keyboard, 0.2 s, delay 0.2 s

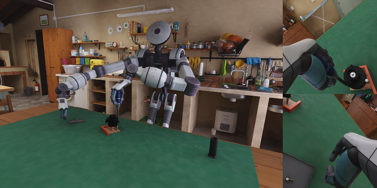R -595 481 1230, 0 100 0, 35 0 -94, 4, tips 24 41 134, 27 76 136, 9 54 92. L -161 303 1132, -2 100 -3, 63 4 77, 26, tips 21 -34 153, 33 -80 154, 9 -81 154. Base. Camera 531, 1 21 98, 100 -2 0

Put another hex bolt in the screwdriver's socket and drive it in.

R> x1 L> x15
